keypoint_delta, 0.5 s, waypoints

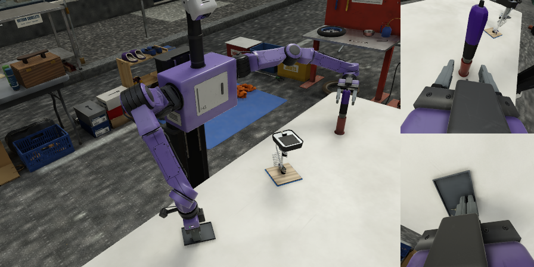R -96 923 746, 11 99 1, 13 0 -99, 6. L 653 796 1407, -38 41 -83, -91 0 41, 60. Base. Camera 1700, -5 55 83, 100 9 0

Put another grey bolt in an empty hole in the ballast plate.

R511472507505499497504499508 L500500500500500500500500500 B500500500
